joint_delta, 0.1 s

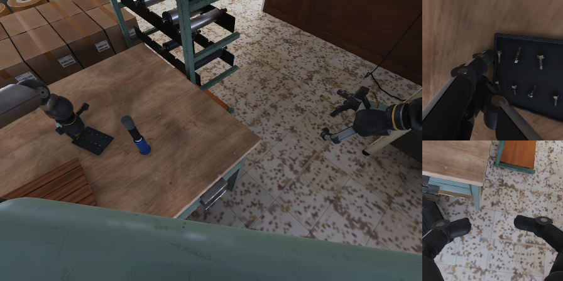R joints 81 87 -85 123 -48 8 152, 502 -290 242, 41 51 -76, 88 -45 17, 47, tips 0 -34 129, 23 102 129, 0 32 131, -23 102 129. L joints 42 71 -61 77 -62 -32 157, 485 640 20, 13 38 -92, -31 -86 -40, 0, tips 0 -25 141, 23 -6 155, 0 -36 158, -23 -5 154. Torso joints 745. Base. Camera 120 9 697, 51 7 -86, 14 -99 0

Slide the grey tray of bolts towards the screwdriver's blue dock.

R501500500500499500501501t500500500i500501499m500499500r500500500 L488508503540494525496500t500487491i500518493m500520499r500517493 B500500500
